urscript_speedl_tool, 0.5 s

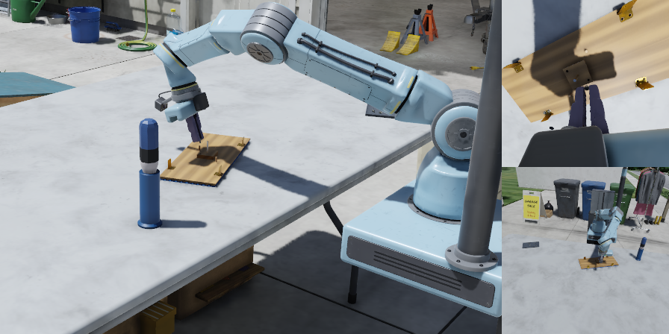R -100 619 1741, 29 95 -14, -42 0 -91, 6. Base. Camera 680, 1 37 93, 100 -4 0

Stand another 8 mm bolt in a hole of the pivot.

speedl(in_tool([-0.008, 0.002, 0.020, 0.01, 0.00, -0.02]), a=5)
rq_move(254)
set_base([0.000, 0.000, 0.000])
